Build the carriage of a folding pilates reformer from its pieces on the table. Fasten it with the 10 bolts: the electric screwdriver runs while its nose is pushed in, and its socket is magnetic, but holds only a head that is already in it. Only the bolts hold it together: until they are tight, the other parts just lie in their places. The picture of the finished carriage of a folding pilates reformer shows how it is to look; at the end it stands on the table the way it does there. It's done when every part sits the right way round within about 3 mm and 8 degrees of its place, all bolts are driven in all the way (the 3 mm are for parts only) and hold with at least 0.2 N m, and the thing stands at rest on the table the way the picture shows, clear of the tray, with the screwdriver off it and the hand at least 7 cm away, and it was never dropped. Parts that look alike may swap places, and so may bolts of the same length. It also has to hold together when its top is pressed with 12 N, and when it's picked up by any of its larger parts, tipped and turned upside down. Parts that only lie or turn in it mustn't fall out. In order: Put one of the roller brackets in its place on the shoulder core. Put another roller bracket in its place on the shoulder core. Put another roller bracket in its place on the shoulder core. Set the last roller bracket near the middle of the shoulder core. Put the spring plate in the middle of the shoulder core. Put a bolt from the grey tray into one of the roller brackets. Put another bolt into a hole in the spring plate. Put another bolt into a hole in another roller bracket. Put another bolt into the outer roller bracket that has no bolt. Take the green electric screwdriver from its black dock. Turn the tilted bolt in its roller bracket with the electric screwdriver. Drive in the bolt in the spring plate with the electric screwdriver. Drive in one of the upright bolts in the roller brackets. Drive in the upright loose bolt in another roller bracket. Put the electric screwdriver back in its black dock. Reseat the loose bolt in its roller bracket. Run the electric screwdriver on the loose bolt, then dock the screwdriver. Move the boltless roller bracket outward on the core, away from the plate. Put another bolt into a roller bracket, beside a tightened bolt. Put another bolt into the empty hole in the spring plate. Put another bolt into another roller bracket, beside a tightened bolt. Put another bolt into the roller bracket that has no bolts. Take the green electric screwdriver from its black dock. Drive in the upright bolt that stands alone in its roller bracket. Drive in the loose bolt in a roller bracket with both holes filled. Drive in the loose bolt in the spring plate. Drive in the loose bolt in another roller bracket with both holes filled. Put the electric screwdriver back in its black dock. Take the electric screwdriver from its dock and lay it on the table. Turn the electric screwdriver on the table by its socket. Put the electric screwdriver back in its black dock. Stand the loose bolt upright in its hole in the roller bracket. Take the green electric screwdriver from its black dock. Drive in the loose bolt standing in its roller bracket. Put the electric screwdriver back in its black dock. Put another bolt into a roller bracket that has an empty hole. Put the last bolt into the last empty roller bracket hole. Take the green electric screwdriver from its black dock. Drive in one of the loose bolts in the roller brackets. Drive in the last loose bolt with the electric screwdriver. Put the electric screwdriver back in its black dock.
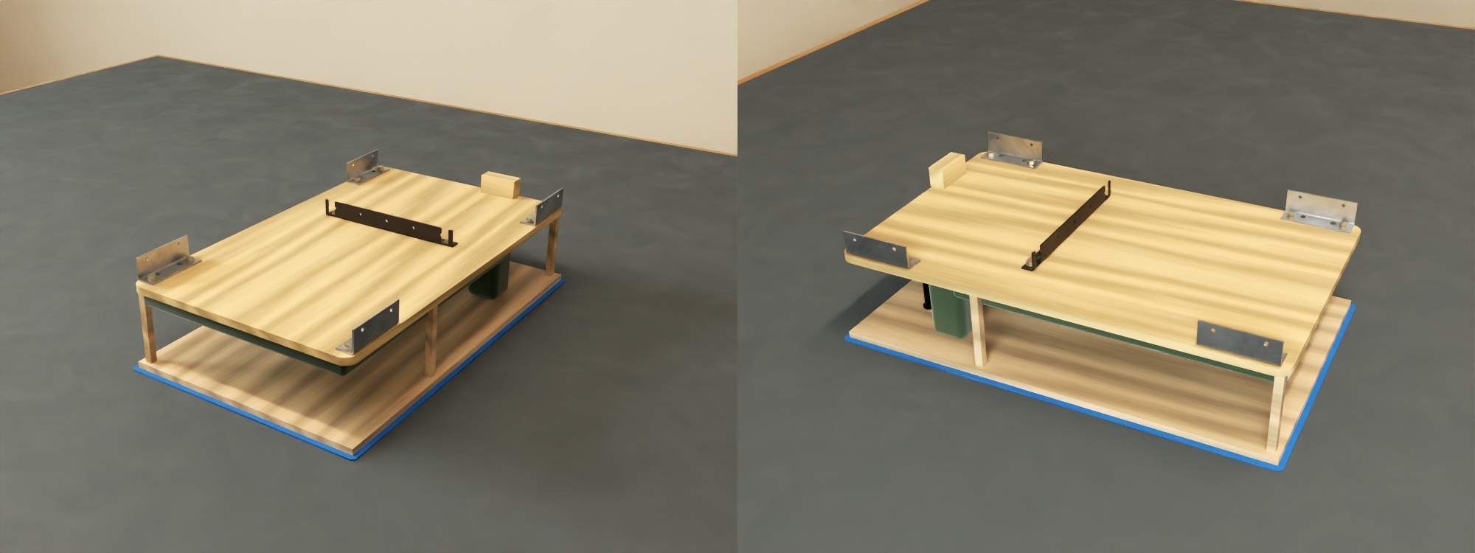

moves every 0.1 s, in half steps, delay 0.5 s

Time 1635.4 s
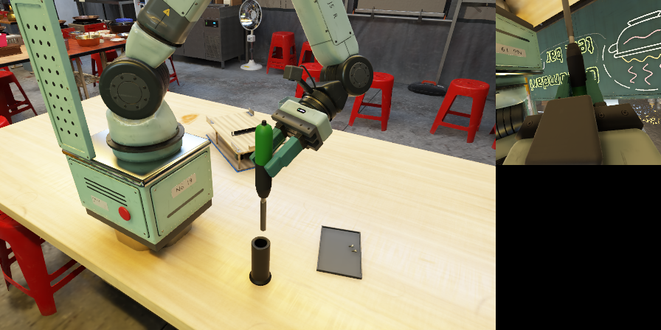C531 R505574366431551448561500420030e501476409

hold
hold
hold
hold
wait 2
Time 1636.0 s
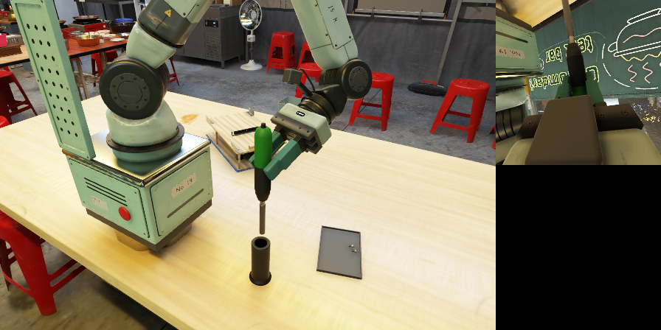C531 R505575366431551448561500420030e502477409

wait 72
R500504503
R500512503
R500518503
R498524501
R498530501
R497534500
R498538501
R498544501
R501544502
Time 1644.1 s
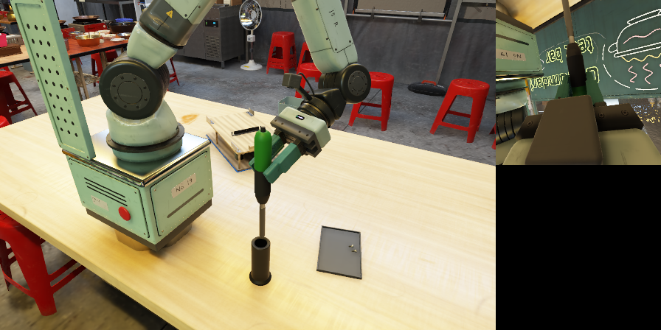C531 R505578367431550448561500420030e505479409

R503542500
R501544502
R498546501
R500544503
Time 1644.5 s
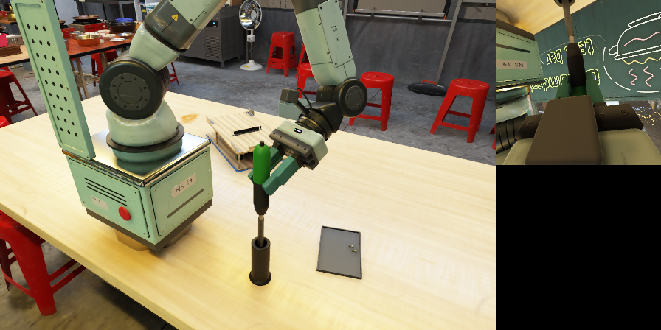C531 R504586367431550448561500420030e511484410

R500538503
R500532503
R501524502
R501516502
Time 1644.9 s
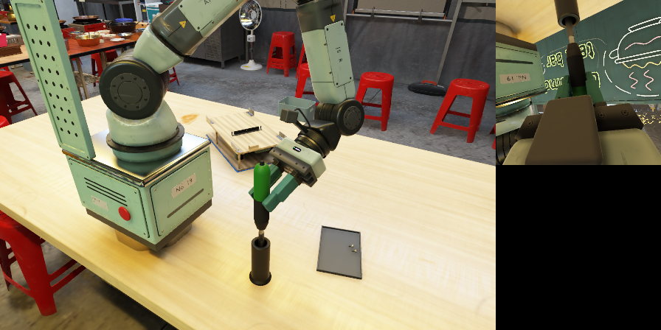C531 R504595367431550448561500420030e517491410

R500516500
R502518499
R500520497
hold
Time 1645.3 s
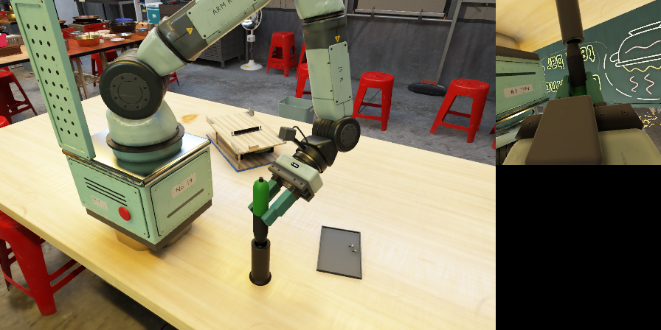C531 R504603367431550447561500420030e521497410

hold
hold
hold
hold
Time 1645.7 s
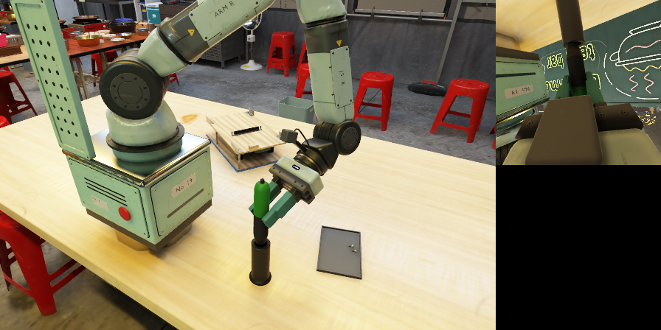C531 R504603367430548447561501420030e521497410

hold
hold
hold
hold
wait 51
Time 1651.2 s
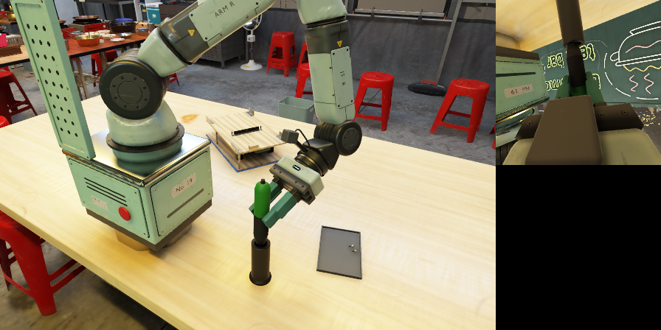C531 R504604367431549447561500420030e522498410

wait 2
R501498504
R501492504
R501488504
R503484503
R503486503
R501488502
R500492500
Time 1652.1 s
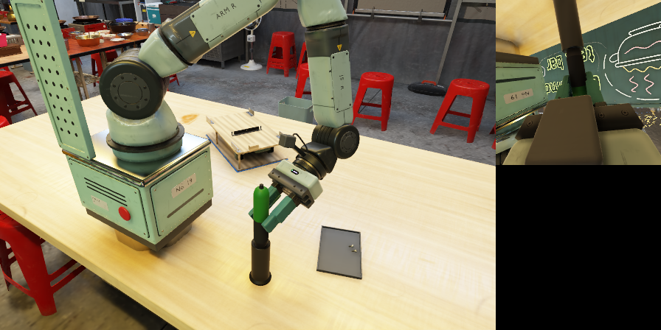C531 R504605367431550447561499421030e522498411

hold
hold
hold
hold
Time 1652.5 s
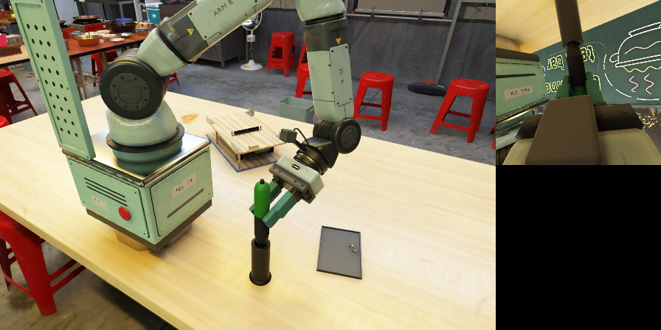C531 R505602367431551448561500421030e520496410

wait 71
R502498499
R503500497
hold
hold
hold
hold
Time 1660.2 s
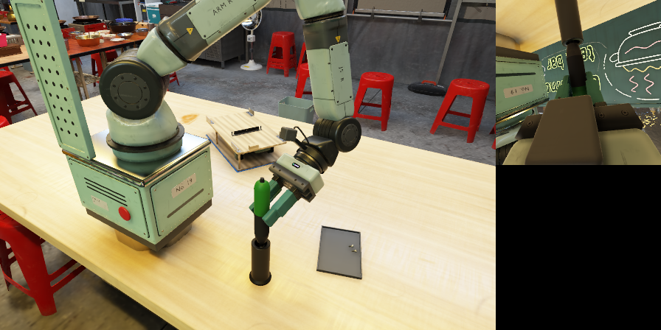C531 R505602367431550448561500421030e520496410

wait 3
R500500500
hold
R500502500
hold
R500502500
hold
R500502500
R500502500
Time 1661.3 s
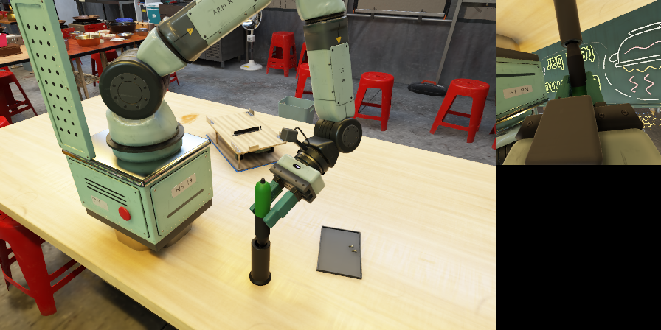C531 R505602367431550448561500421030e520496410

R500502500
hold
R501502502
hold
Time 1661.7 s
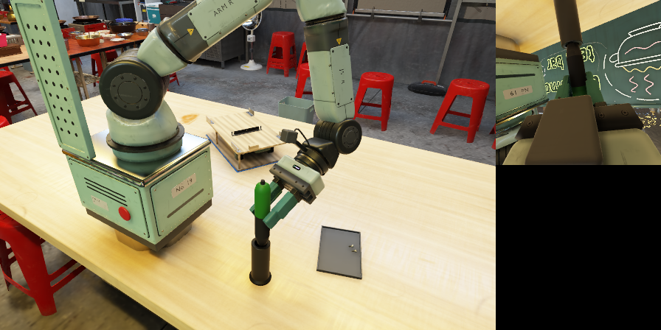C531 R505603367431550448561500421030e521496410

R501502502
hold
R502502499
hold
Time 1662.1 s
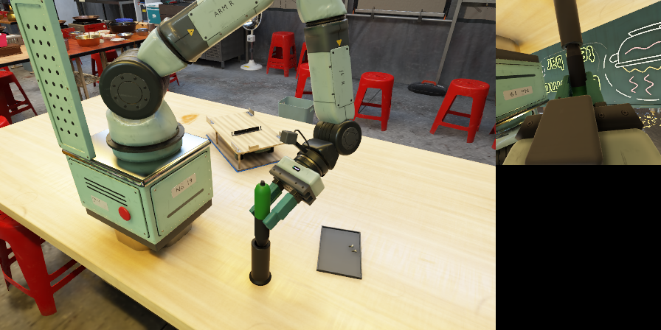C531 R505603367431550448561500420030e521497410

hold
hold
hold
R501500502
R501502502
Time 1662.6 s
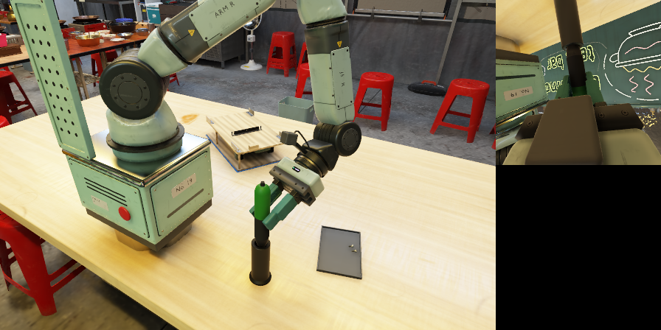C531 R505604367431550448561500420030e521498410

hold
R503500500
hold
R503500500
R503502500
hold
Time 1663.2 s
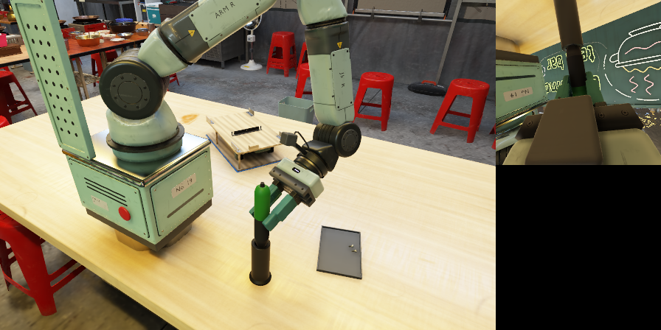C531 R505604367431550448561500420030e521498410

hold
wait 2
R501502502
R501504502502502499500
hold
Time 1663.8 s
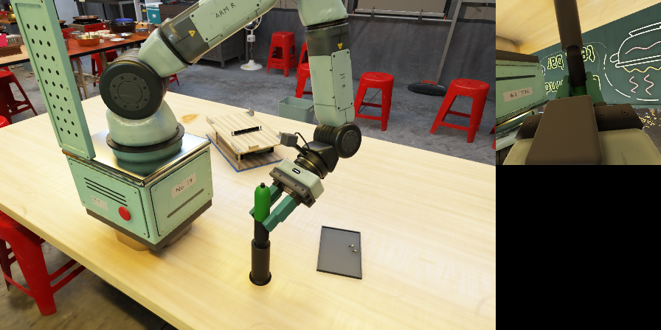C531 R505604366431550448561500420030e522498410

R500502500
R498504501
hold
R501502502
R501504502500500500500
R500502500498500501500
hold
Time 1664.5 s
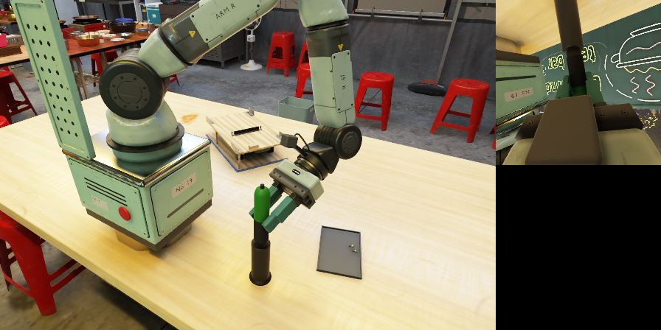C531 R504605366431550448560501420030e522498410

R500500500498500501500
hold
R499500498
hold
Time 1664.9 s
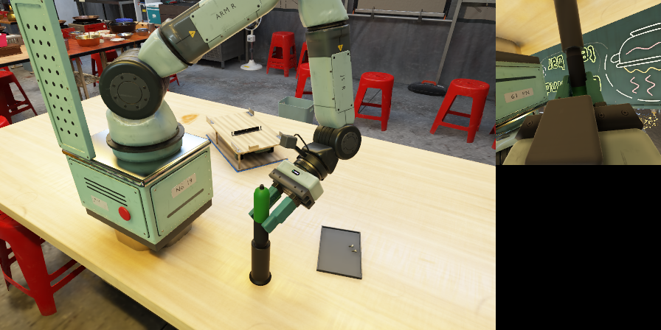C531 R504605367430549448560500420030e522499410

hold
R497502497
hold
R497500500
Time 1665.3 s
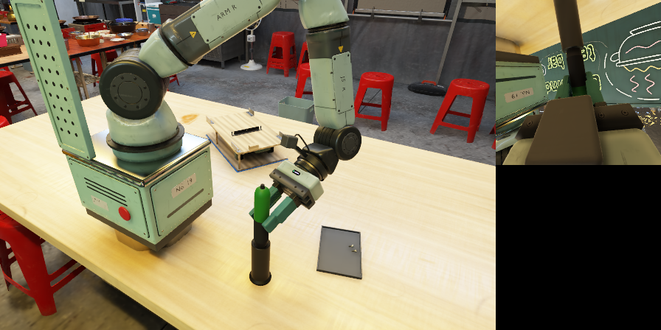C531 R504605367430549448560500420030e522499410

hold
R498500501
hold
R500502500
R502502499
hold
R502500496
hold
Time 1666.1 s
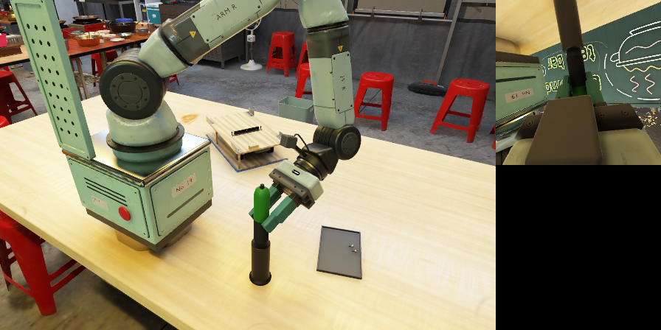C531 R504605367430549447560499420030e522499411

R500502494
R498502494
R498500494
R498500494497500500500
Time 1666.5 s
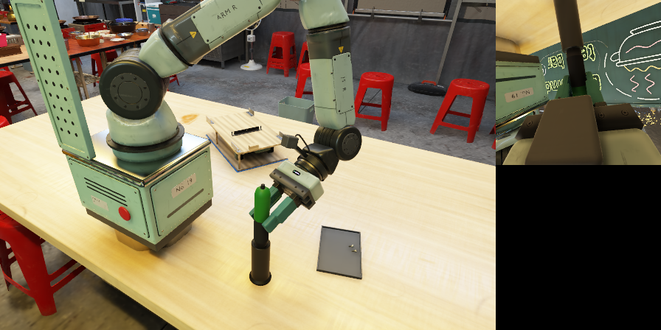C531 R504605367430548448560500420030e523500410

R497500497
R498500501496502501500
hold
R500500503498504501500
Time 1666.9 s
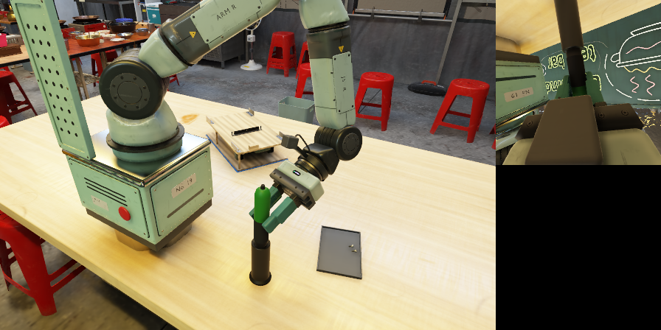C531 R504605366430549448560501420030e522499410

R500502503500502500500
hold
R501500502
R501500502503498500500
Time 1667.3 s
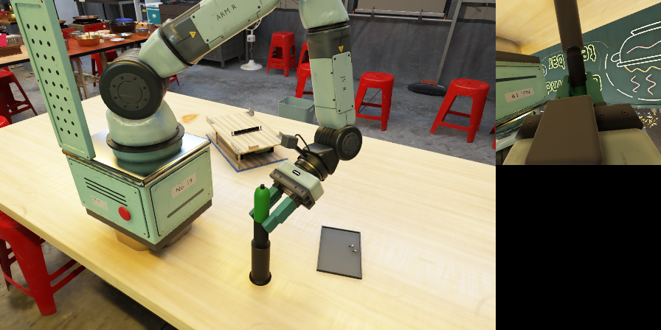C531 R504605367429548448559500419030e523500410

R500502503
R498502504
hold
R497500505
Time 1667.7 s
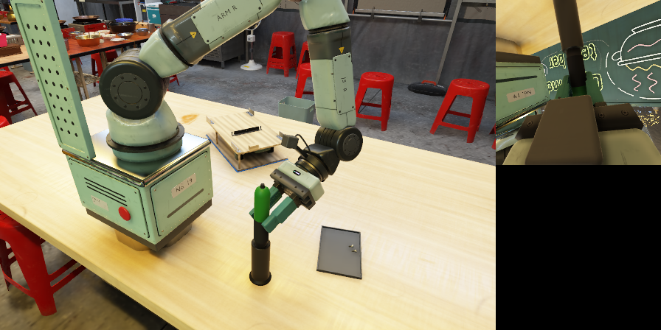C531 R504605367429548448558499419030e523500410

R497502508
R500498500500500500500
hold
hold
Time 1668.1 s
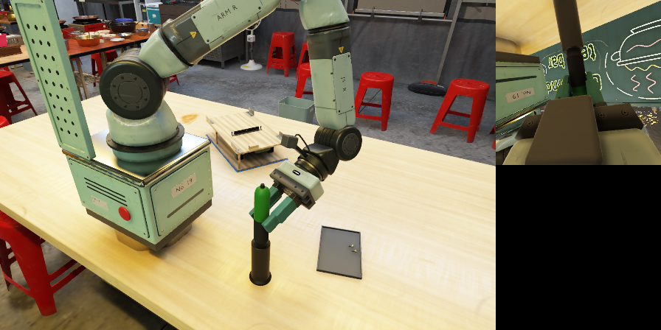C531 R504605367430548448559499419030e523500411

hold
hold
hold
hold
